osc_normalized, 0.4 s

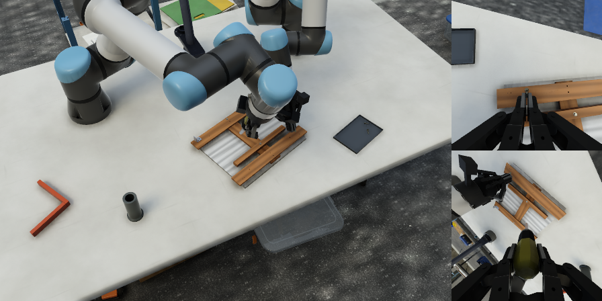R 568 -51 271, -49 9 -87, 70 -56 -45, 33. L 483 141 74, 50 2 -87, 21 -97 9, 2. Camera 1210 -422 1073, -56 26 -78, 43 90 -1

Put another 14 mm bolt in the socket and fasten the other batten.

[-0.025, 0.129, -0.095, 0.011, 0.048, 0.000, 0.48, -0.183, -0.457, 0.027, 0.083, -0.272, -0.293, 1.00]
